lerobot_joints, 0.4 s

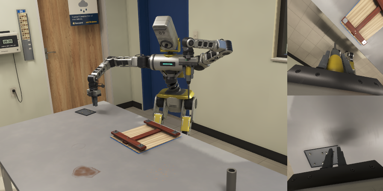R joints 100 97 -115 97 -93 75 -163, 312 -535 823, 0 0 -100, 27 96 0, 13. L joints 131 47 -109 94 -62 100 46, 431 238 1106, 0 0 -100, 1 -100 0, 34. Torso joints 364. Base. Camera 2179 682 1529, -88 -38 -29, -38 92 -5
{"right_j1.pos": 99.6, "right_j2.pos": 96.8, "right_j3.pos": -114.8, "right_j4.pos": 97.3, "right_j5.pos": -93.1, "right_j6.pos": 75.3, "right_j7.pos": -163.1, "right_grip.pos": 12, "left_j1.pos": 130.8, "left_j2.pos": 46.8, "left_j3.pos": -108.7, "left_j4.pos": 94.1, "left_j5.pos": -62.3, "left_j6.pos": 100.3, "left_j7.pos": 45.6, "left_grip.pos": 31, "t1.pos": 364.3, "forward.pos": 0.0, "left.pos": 0.0, "turn_left.pos": 0.0}

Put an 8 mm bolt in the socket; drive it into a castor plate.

{"right_j1.pos": 96.0, "right_j2.pos": 90.8, "right_j3.pos": -115.2, "right_j4.pos": 76.0, "right_j5.pos": -85.6, "right_j6.pos": 71.3, "right_j7.pos": -163.7, "right_grip.pos": 9, "left_j1.pos": 130.8, "left_j2.pos": 46.8, "left_j3.pos": -108.6, "left_j4.pos": 94.1, "left_j5.pos": -62.2, "left_j6.pos": 100.4, "left_j7.pos": 45.6, "left_grip.pos": 0, "t1.pos": 364.4, "forward.pos": 0.0, "left.pos": 0.0, "turn_left.pos": 0.0}
